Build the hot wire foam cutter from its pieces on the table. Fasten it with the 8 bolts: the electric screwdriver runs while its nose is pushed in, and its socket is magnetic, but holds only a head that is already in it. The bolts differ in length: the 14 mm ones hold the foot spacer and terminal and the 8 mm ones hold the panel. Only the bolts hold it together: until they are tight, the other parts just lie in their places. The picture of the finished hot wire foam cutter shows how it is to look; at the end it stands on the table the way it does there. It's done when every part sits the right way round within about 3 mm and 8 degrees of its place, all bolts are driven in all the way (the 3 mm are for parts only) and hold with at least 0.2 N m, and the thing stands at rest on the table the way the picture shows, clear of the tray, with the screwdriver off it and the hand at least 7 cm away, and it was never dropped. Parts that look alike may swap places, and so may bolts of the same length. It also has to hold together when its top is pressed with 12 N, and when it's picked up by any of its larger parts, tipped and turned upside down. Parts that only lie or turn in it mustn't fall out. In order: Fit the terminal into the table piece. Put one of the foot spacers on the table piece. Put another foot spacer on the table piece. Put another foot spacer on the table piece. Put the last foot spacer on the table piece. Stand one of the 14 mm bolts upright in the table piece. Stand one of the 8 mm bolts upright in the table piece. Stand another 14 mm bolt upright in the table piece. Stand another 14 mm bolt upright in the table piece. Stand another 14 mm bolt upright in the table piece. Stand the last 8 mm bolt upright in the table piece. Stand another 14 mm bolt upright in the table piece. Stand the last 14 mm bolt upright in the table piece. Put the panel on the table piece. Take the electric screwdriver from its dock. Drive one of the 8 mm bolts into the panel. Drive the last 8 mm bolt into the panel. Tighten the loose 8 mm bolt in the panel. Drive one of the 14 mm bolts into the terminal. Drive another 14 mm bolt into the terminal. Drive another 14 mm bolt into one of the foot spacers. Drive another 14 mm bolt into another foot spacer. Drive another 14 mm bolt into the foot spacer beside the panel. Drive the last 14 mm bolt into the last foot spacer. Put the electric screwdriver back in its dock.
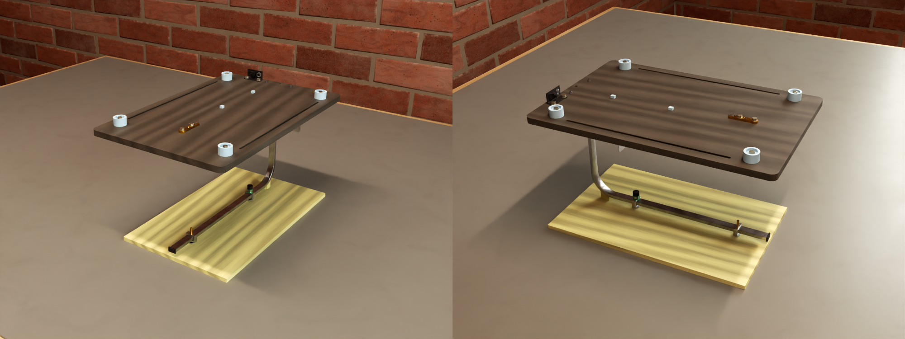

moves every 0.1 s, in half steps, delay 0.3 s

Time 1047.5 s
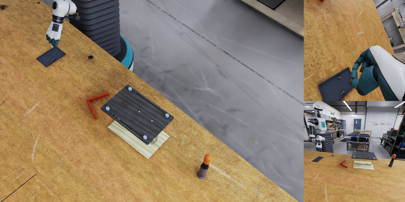C555 R385893625481598504483501401000t518539607i519552608m507543569r490541562l478540556e365863719

R541434512496538496500r500500501
R537438512496536496500
R530450513498530496500
R521462512498524498500
R517472508498518498500
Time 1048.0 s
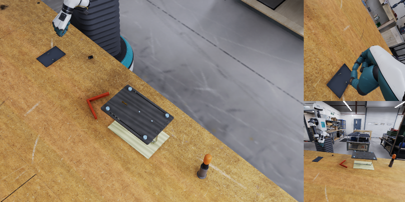C555 R395876628485599506451498413000t518539606i519552608m507543570r490541562l478540556e387864715

R513480507500512498500
R506488503500506498500
hold
R500496502
hold
